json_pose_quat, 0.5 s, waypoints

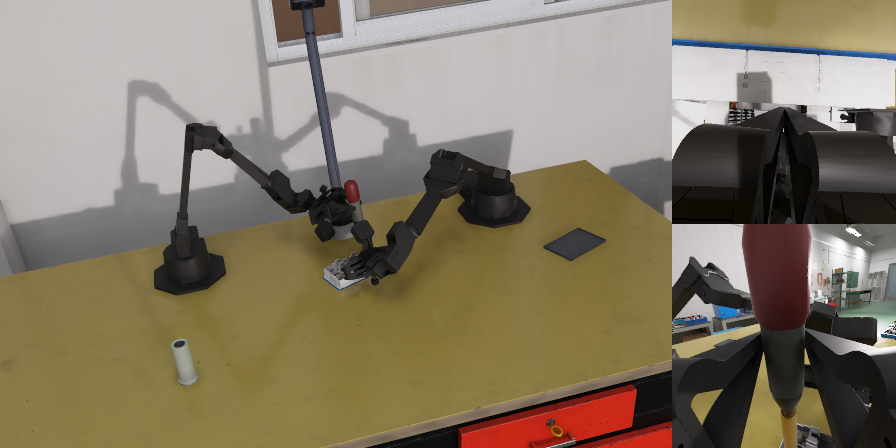R 207 5 191, 67 73 12, 74 -67 -3, 31. L 251 -30 39, -83 -33 -46, 37 -93 1, 0. Camera 1875 -343 1095, -86 15 -49, 23 97 -10
{"right": {"position": [0.207, 0.005, 0.191], "rotation": [0.311, -0.612, -0.259, -0.680], "gripper": 0.031}, "left": {"position": [0.251, -0.030, 0.039], "rotation": [0.100, 0.839, 0.157, -0.511], "gripper": 0.000}}

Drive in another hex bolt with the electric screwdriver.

{"right": {"position": [0.211, 0.005, 0.182], "rotation": [0.313, -0.614, -0.255, -0.678], "gripper": 0.021}, "left": {"position": [0.252, -0.029, 0.040], "rotation": [0.098, 0.839, 0.157, -0.513]}}
